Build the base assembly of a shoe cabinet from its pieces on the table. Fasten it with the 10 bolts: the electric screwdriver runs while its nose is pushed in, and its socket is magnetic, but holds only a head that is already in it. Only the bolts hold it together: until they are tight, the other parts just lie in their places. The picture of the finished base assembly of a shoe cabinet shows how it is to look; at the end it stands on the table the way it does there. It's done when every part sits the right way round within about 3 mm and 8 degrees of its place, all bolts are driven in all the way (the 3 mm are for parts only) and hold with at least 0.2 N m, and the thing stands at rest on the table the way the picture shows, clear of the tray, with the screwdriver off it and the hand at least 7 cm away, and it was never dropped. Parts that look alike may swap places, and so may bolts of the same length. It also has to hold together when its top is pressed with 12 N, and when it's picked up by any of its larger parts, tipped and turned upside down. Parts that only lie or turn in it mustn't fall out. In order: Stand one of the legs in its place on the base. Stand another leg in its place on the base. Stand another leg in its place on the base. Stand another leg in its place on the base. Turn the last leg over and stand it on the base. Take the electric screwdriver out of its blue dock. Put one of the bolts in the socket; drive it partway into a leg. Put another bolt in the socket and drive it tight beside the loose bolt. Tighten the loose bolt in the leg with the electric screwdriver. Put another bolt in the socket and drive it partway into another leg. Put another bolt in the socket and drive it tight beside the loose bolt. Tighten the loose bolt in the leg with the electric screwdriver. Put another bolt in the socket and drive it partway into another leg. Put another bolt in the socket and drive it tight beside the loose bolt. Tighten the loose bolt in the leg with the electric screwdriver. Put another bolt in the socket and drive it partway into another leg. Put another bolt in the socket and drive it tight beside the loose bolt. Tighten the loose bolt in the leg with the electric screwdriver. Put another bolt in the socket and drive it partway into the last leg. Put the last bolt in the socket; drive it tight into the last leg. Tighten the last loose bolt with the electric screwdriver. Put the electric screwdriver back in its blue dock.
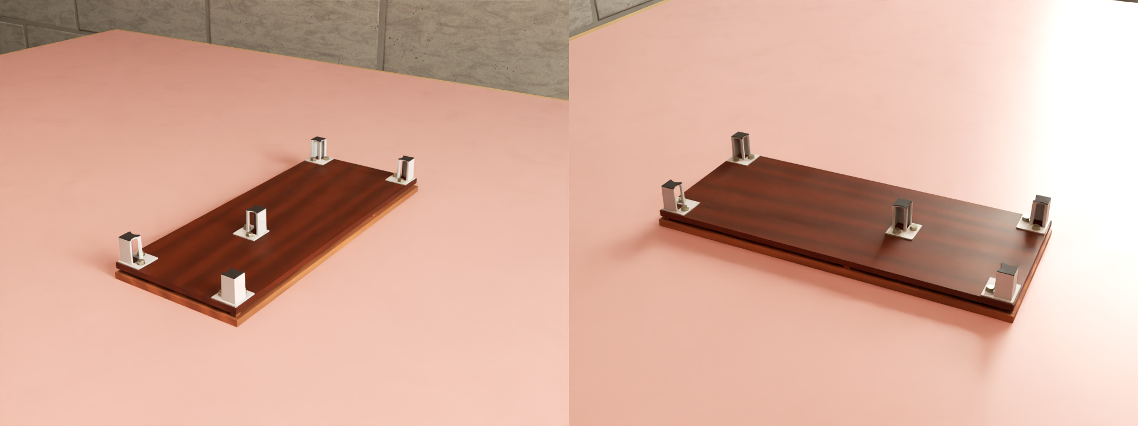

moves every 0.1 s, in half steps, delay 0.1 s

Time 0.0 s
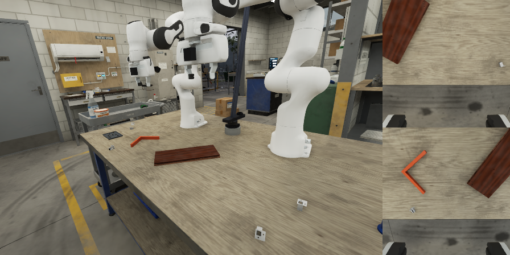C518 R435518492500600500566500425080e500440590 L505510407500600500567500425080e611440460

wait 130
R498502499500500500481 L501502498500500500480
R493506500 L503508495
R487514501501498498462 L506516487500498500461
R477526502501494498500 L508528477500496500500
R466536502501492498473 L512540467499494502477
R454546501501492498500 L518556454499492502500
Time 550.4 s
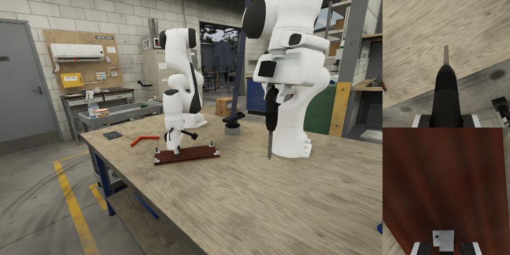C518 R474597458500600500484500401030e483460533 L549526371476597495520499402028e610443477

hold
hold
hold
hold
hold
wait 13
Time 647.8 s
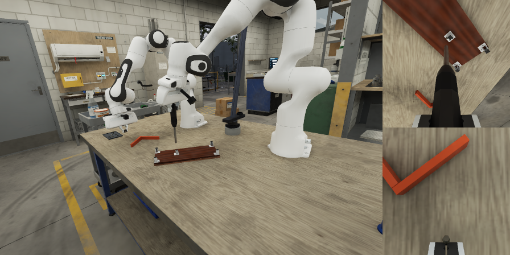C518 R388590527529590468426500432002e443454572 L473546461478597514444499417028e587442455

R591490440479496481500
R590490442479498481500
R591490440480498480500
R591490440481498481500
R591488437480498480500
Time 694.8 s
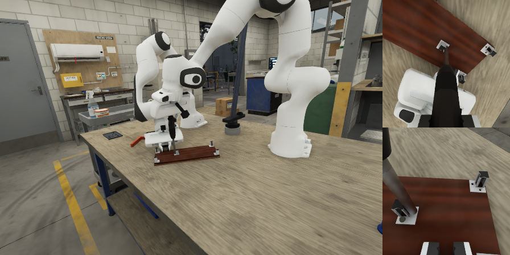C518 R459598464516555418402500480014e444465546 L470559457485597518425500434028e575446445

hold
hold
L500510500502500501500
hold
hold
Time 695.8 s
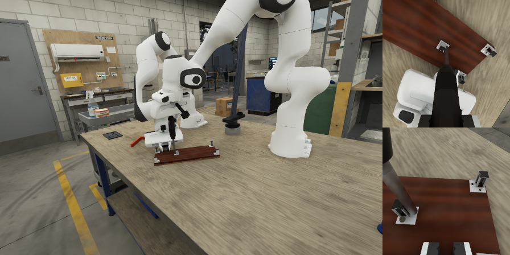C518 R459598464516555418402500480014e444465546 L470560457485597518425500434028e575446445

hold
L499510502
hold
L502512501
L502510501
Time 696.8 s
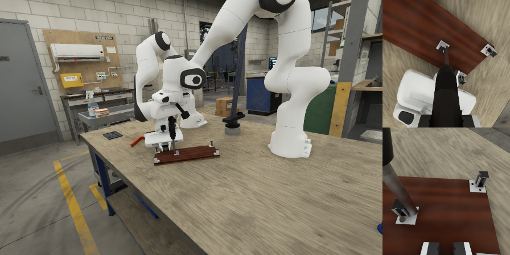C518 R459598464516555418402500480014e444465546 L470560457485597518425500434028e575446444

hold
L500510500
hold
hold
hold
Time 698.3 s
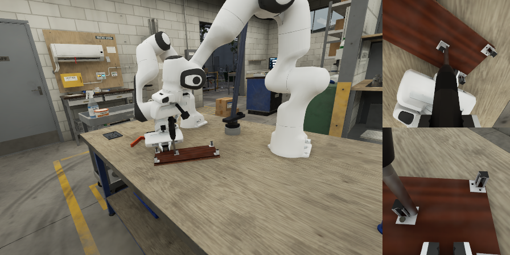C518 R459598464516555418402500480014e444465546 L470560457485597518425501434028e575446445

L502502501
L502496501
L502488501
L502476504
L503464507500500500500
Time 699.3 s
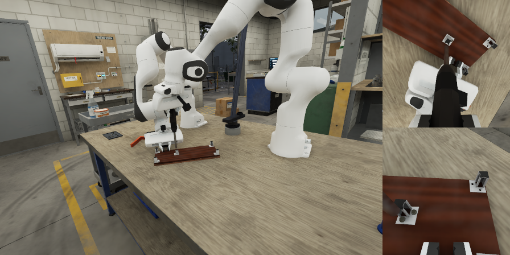C518 R459598464516555418402500480014e444465546 L473552461484597518425500433028e582443450

hold
L500498500
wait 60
L500502500
L499516497499500502500
L499530497497500501500
L501528498
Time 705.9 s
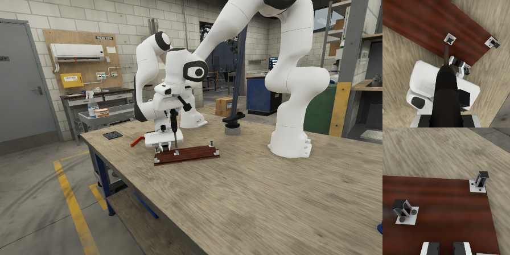C518 R459598464516555418402500480014e444465546 L473555461484597517425499434028e580444449

hold
hold
hold
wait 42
L500500500
L500504500
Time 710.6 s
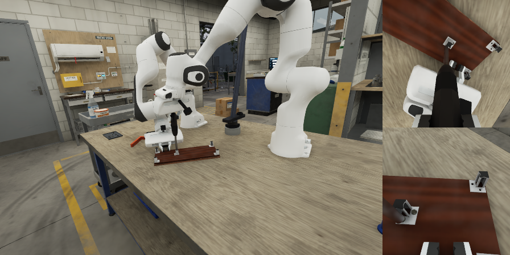C518 R459598464516555418402500480014e444465546 L473557461484597517425499434028e579444449

L502510501497500501500
L502514501
L502516501
hold
hold
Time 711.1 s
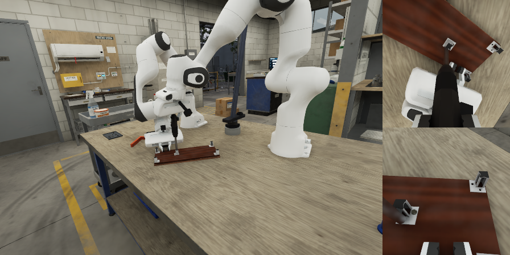C518 R459598464516555418402500480014e444465546 L473559461483597515425498434028e578445448

hold
hold
hold
L500510500
hold
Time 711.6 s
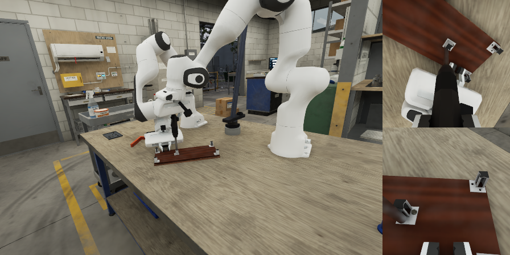C518 R459598464516555418402500480014e444465546 L473560461484597515425498434028e577445448

L500510500
L502510501502500501500
L502512501
hold
hold
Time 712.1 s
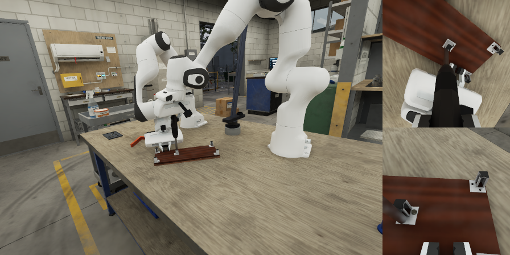C518 R459598464516555418402500480014e444465546 L473560461483597515425498434028e577445448

hold
L502512501
hold
hold
hold
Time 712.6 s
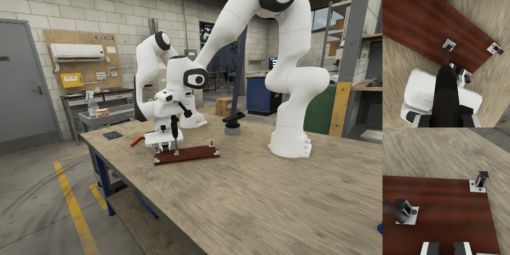C518 R459598464516555418402500480014e444465546 L473560461483597515425498434028e577445448

hold
L502512501
hold
hold
hold
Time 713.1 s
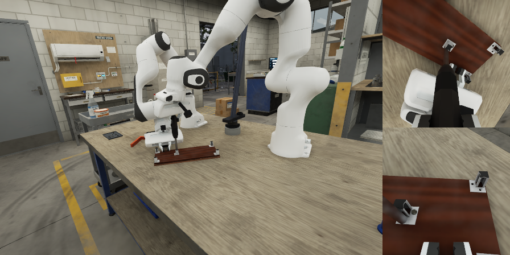C518 R459598464516555418402500480014e444465546 L473560461483597515425498433028e577445448

L502512501
hold
hold
hold
hold
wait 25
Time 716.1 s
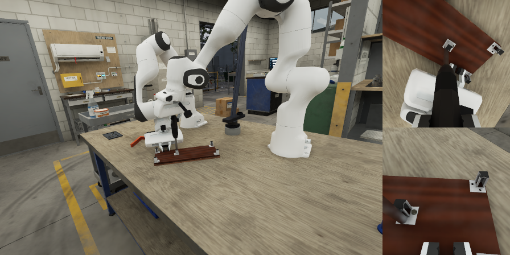C518 R459598464516555418402500480014e444465546 L473560461483597515425498434028e577445448

hold
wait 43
L502510501
L502508501
L502504501
L502498501503500499500
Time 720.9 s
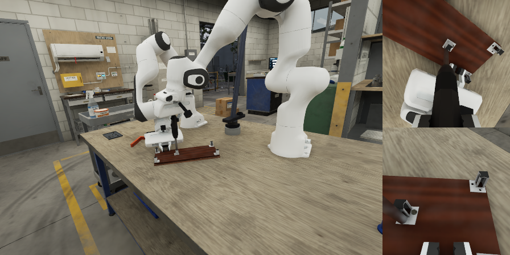C518 R459598464516555418402500480014e444465546 L473560461483597515425498434028e577445448

L503488502
L502476504
R502508504 L500460504
R501500506 L497452501501500498500
R496488509 L499456502501500498500
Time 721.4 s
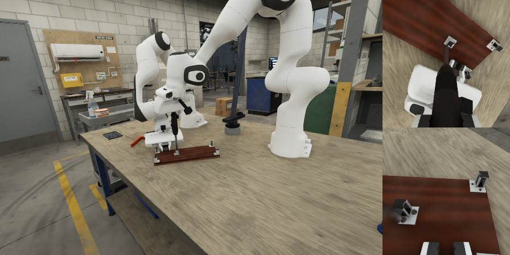C518 R459598465516555418402500480014e445465546 L473554462484597517425499433028e582443451

R489472514502502501500 L499466502
R475462524504504500503 L499478502
R462462537509504501500
R445470548513506501496e518466542
R431484558517510504500
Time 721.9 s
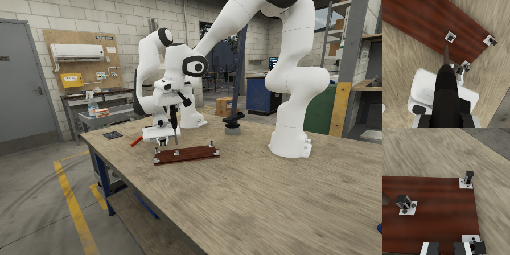C518 R453591471514559421401500483014e450456554 L473548462484597517425500433028e584442452

R423496564519512503500
R418502568522514502507
R414504570523514501500
R414508573523514501500
R412510574525514502500
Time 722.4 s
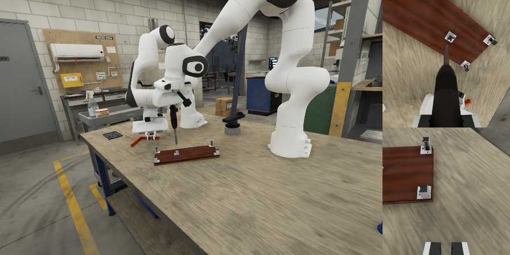C518 R432590489504573432400501494010e450453562 L473548462484597517425500433028e584442452

R412508574525514502500e480504523
R411506571525514502500
R412508569524516499500
R415508569524516499500
R418506571524516499500
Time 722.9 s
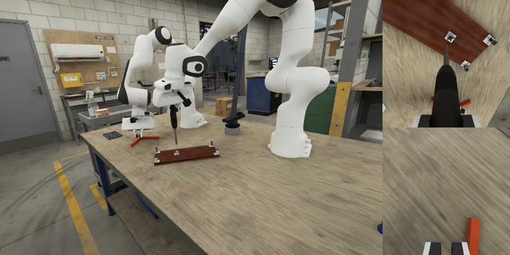C518 R411592505498585448400501506010e446454567 L473548462484597517425500433028e584442452

R418504571524514499500
R414504570524514499500e507498490
R413504568524514499500
R413502568524514499500
R414502570523514498500 L500498500
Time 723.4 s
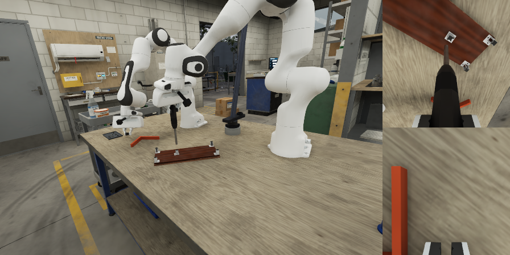C518 R387594525495595470402501520010e445455566 L473548462484597517425500433028e584442452

R414504570524514496500
R414504570524514496500
R414506570524514496500
R420510568520514494500
R434518557518512495500e472534473
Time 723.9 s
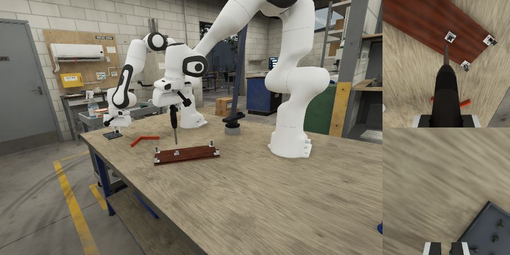C518 R367594542496599488405500531010e441458562 L473548462484597517425500433028e584442452

R451522542514508497500
R468522527510504499500
R481520519507502500500
R493518507503502499500
R499512502
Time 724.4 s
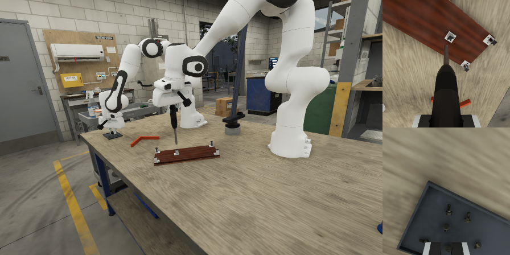C518 R355600552500600500407500538010e435467557 L473548462484597517425500433028e584442452

R500506500
hold
hold
hold
hold
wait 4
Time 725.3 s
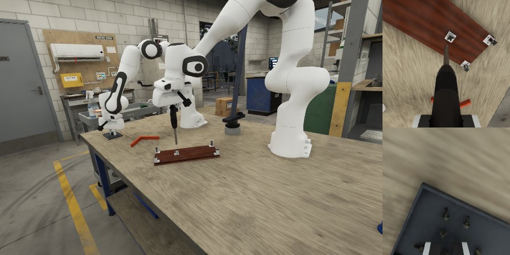C518 R355601552500600500408500538010e434467557 L473548462484597517425500433028e584442452

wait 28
R501502498
R504508498500504500500
R506514499500506500500
hold
R502504501
hold
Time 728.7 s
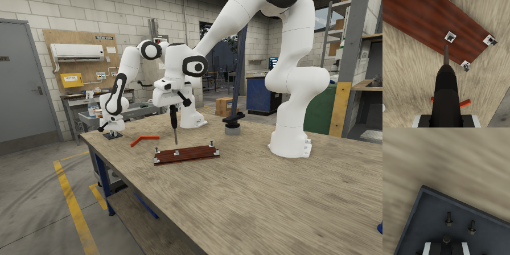C518 R356603552500600500409500541010e434468556 L473548462484597517425500433028e584442452

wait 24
R500502500
hold
hold
hold
hold
hold
hold
hold
hold
hold
hold
hold
hold
hold
R500500500500500500497
hold
